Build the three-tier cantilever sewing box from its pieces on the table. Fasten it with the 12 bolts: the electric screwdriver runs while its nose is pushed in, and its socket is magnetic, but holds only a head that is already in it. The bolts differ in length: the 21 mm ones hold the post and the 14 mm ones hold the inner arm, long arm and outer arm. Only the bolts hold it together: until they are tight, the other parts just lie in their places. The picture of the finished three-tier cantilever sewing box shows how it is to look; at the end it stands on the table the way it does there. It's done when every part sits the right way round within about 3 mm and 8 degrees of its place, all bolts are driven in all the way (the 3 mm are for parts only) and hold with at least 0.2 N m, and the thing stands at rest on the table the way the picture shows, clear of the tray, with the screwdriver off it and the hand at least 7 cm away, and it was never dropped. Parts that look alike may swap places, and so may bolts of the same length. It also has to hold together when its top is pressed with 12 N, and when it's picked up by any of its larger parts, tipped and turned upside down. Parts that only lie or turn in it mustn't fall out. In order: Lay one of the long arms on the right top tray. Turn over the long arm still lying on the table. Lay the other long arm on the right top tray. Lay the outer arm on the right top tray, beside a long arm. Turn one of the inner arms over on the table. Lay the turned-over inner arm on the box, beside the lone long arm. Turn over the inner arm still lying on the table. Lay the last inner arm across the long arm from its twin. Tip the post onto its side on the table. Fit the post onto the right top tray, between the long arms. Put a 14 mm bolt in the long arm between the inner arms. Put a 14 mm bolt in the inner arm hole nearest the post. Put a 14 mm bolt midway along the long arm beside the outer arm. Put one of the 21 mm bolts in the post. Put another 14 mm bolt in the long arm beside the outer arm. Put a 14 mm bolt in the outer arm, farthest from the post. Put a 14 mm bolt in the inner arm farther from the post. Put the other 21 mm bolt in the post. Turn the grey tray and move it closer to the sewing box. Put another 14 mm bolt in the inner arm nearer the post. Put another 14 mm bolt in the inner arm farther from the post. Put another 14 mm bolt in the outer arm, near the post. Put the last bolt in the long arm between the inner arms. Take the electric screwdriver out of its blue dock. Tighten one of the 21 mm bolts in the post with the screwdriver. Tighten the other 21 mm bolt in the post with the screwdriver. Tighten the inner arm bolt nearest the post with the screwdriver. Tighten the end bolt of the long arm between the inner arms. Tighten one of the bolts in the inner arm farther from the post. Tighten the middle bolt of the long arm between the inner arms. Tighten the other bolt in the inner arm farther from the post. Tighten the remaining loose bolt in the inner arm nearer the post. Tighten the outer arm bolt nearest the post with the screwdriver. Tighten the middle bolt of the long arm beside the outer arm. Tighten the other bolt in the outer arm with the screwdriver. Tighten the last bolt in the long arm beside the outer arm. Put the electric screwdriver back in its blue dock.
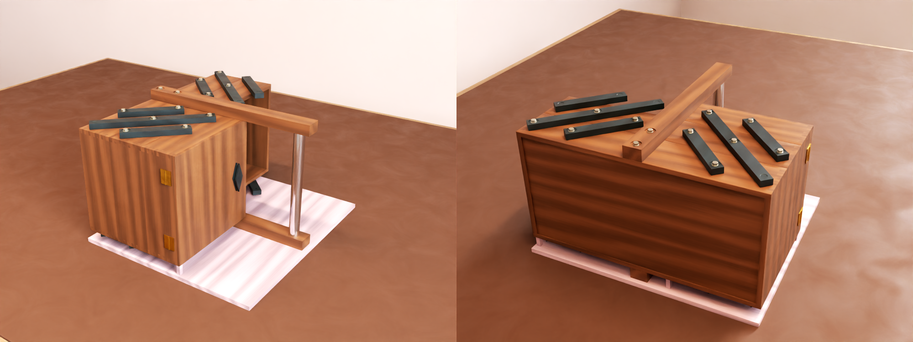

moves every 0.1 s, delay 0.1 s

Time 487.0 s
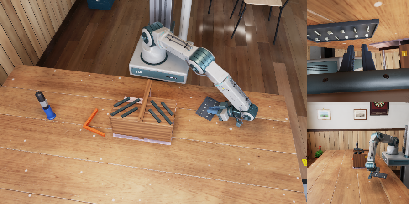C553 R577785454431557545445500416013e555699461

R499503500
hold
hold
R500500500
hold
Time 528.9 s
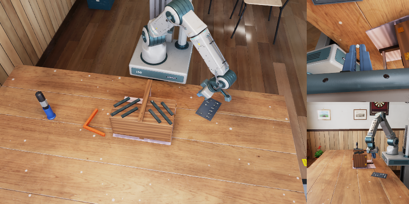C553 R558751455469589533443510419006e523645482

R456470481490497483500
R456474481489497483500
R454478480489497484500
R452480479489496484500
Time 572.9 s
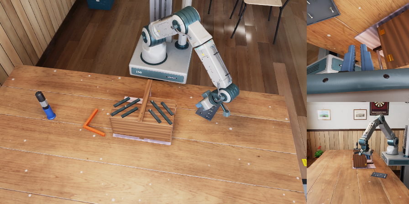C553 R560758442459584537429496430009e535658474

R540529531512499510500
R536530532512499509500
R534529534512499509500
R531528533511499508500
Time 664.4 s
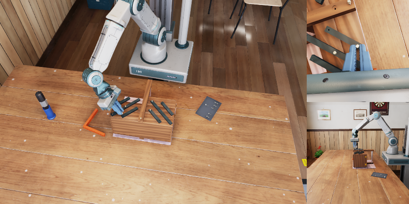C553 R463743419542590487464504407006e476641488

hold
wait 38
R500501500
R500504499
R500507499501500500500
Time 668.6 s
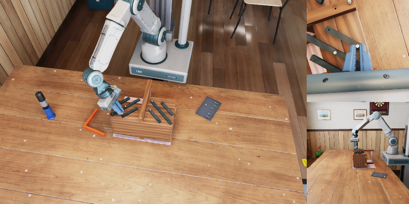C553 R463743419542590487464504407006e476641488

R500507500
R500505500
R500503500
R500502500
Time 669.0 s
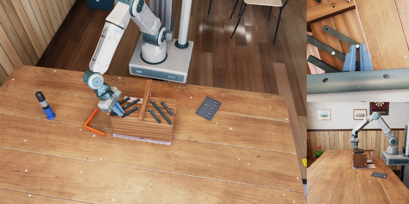C553 R463746419542590488464505407006e476642487

R500502500
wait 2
R500500500
R500501500
hold
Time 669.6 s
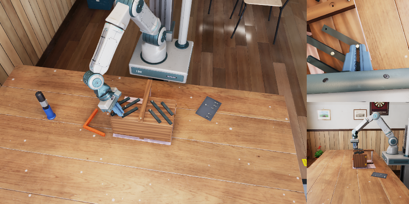C553 R463746419542590488464505407006e475642486

R500501500
R500501500
R500502500
R500502500
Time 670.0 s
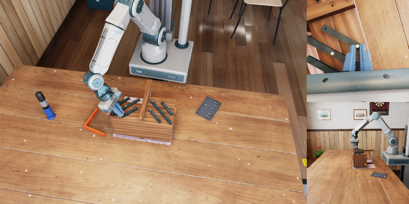C553 R463747419542590488464505407006e475642486

hold
hold
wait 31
R500500500500500500514
R500500500500500500507
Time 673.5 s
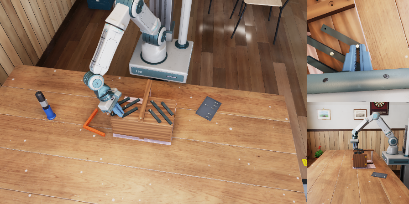C553 R463747419542590488464505407006e475642486

hold
hold
hold
hold
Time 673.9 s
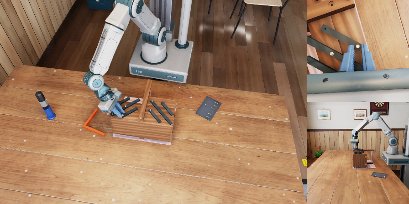C553 R463747419542590488464505407013e475642486

R500499500
R500491501
R500481501
R507470502501500502500
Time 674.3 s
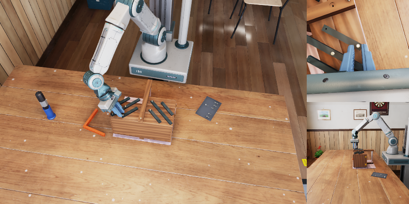C553 R463744419542590488464504407013e476641487

R518465504502501504500
R532468506504501508500
R543477509506501511500
R550487509507501512500
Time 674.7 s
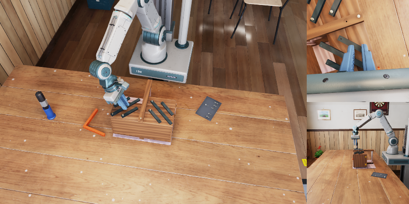C553 R472733421535593491462505407013e483636494

R553493510507501513500
R553497511507501513500
R553500512507501513500
R553503511507501512500
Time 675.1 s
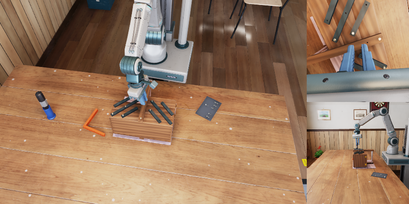C553 R493730425517599499460507409013e495631501

R552506511507501512500
R552508511507501512500
R551509512507501513500
R551510512507501513500e529507489
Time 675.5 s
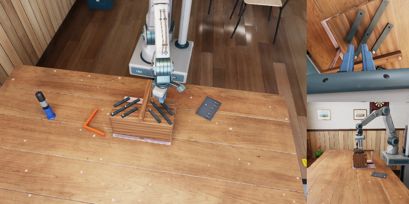C553 R513733430500600508457508410013e504630501

R551511512507501513500
R550512513507501513500
R549513512506501513500
R549515512506501512500
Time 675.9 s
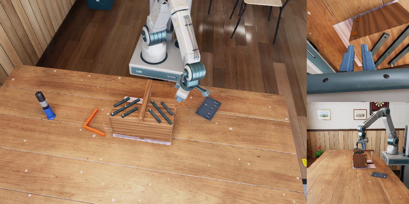C553 R536738436479596519454507411013e520636495

R550516512506501512500
R549518512507501513500
R549519512506501513500
R548521513506501513500
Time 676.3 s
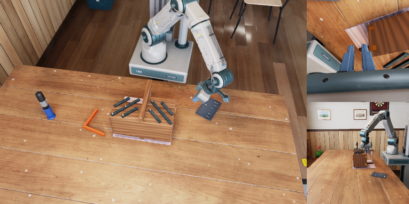C553 R553744440465590526452506413013e531643489

R547522513506501513500
R545524514506501513500
R544527514506501513500
R542529515506501513500
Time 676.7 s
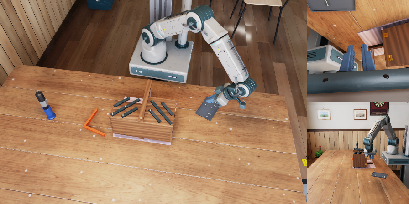C553 R574754447447578534450504414013e553663481

R540532515506500513500
R536536514506500512500
R531538515505500512500
R522539514504501511500
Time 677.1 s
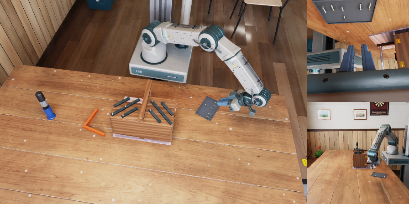C553 R588766452436566539449502414013e565680478

R515538514504501509500
R506534510
R500530508501500502500
R497522505
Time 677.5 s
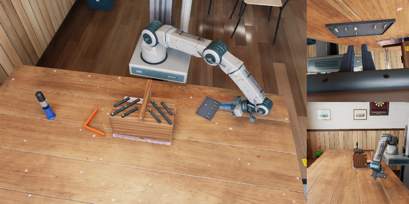C553 R593780457430557543448500415013e574702478

R497517504
R498508502
R498503501
hold
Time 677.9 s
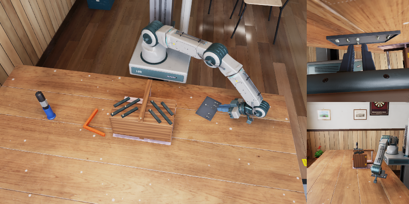C553 R592786458429557543448500415013e574706478

hold
hold
hold
R500500500
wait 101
R494502504
R487504508
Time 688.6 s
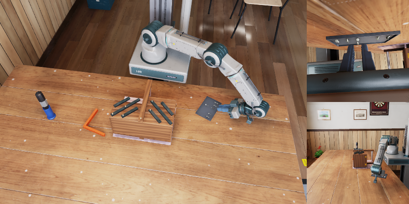C553 R592786458430557543448500415013e574706478

R483506510500499499500e499482504
R485508509
R490509507
R495509503
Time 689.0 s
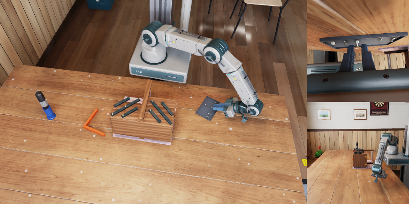C553 R586789462430557542449500414013e574700479

R498506501
R500503500
R500501500500500500487
hold
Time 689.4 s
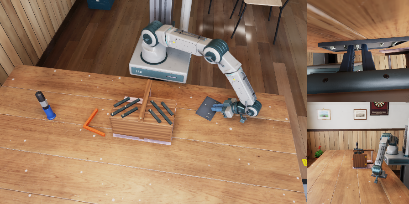C553 R585791462430557542449500414012e574700479

hold
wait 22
R500497501
R499486501500500499500
R497472499500499496500
